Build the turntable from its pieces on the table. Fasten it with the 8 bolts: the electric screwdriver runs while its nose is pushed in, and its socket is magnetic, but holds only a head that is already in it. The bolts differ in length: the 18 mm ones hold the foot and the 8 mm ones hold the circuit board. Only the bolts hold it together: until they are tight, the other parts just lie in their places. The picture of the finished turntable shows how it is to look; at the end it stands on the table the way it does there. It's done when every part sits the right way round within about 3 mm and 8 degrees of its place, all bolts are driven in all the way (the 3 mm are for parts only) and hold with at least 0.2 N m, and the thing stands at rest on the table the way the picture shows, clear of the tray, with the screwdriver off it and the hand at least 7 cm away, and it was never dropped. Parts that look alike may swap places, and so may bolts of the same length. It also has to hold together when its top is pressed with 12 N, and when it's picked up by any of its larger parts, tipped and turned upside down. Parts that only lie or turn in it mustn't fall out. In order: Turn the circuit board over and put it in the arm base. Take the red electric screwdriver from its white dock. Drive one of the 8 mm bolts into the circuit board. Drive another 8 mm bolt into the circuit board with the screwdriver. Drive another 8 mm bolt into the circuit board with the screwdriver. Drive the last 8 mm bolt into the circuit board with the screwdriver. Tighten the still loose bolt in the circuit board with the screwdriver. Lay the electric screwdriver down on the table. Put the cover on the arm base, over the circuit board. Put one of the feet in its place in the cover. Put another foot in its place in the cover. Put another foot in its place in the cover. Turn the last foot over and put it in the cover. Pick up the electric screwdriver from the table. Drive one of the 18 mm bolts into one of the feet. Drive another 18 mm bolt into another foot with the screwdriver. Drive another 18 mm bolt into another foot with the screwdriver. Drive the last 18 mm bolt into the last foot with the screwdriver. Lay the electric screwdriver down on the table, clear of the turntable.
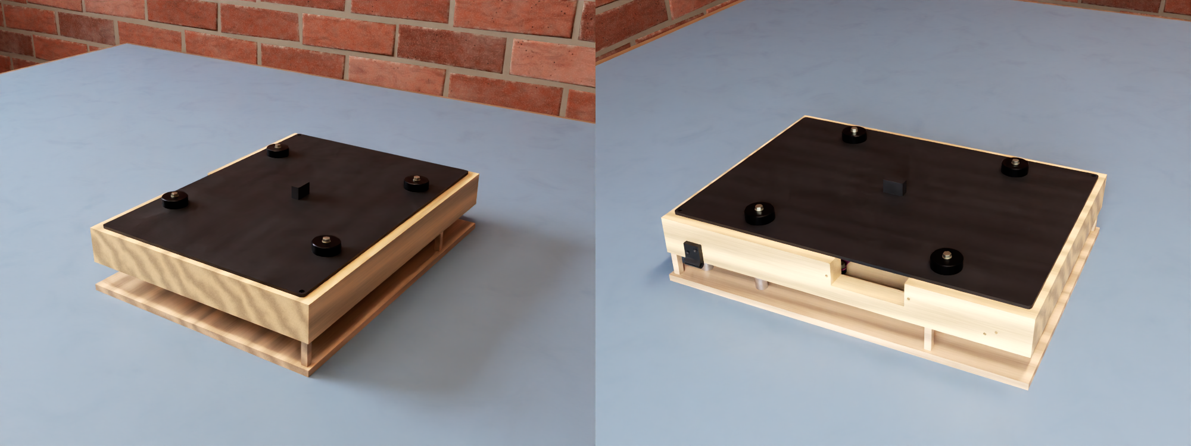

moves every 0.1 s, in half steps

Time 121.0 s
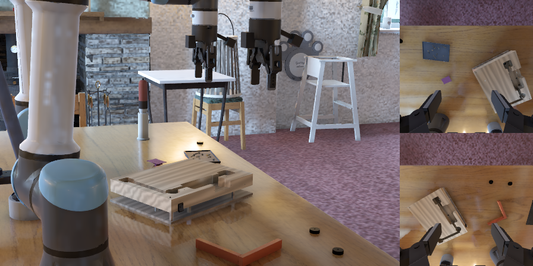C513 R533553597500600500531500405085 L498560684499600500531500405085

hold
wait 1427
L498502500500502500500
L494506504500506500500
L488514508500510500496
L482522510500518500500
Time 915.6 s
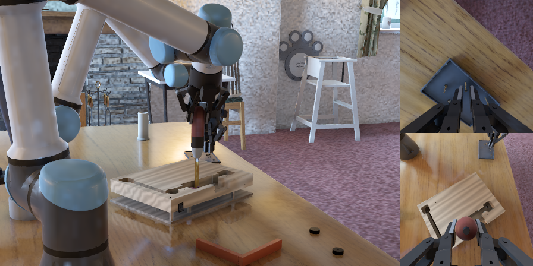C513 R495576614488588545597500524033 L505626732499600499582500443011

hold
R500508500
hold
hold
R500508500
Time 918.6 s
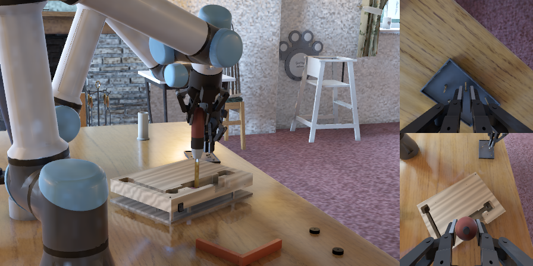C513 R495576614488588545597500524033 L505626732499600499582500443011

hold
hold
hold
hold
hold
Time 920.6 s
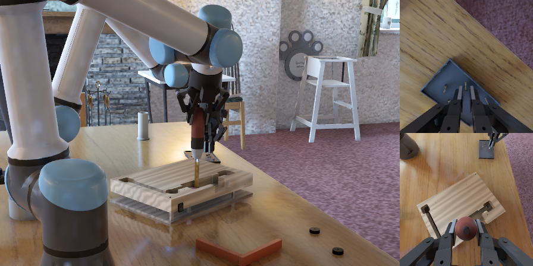C513 R495576614488588545597500524033 L505626732499600499582500443011

hold
hold
hold
hold
hold
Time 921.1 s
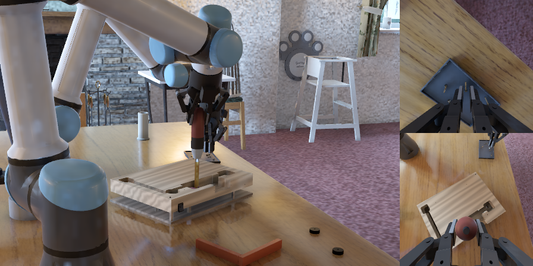C513 R495576614488588545597500524033 L505626732499600499582500443011

hold
hold
hold
hold
hold
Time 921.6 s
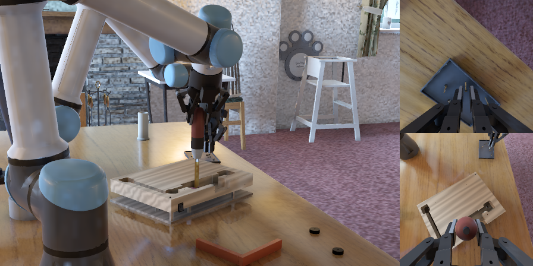C513 R495576614488588545597500524033 L505626732499600499582500443011

hold
hold
hold
hold
hold
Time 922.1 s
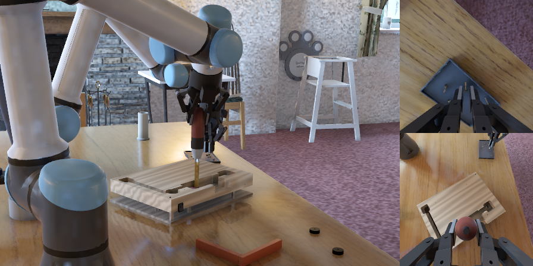C513 R495576614488588545597500524033 L505626732499600499582500443011

hold
hold
hold
hold
hold
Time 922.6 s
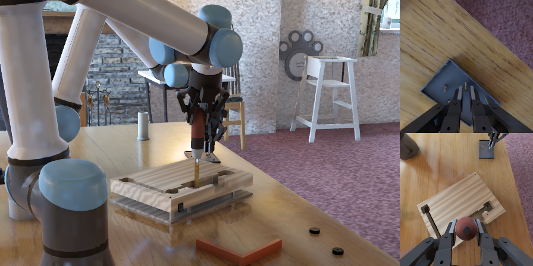C513 R495576614488588545597500524033 L505626732499600499582500443011

hold
hold
hold
R500504500
R500498500
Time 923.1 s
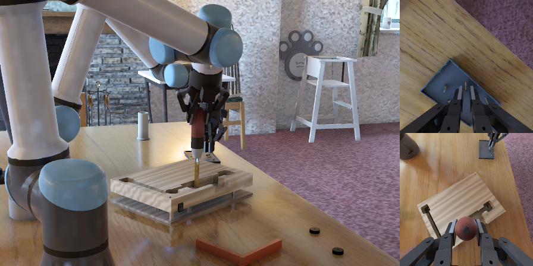C513 R495576614488588545597500524033 L505626732499600499582500443011

R500492500
R500486500
R500476500
R500464500
R500466500
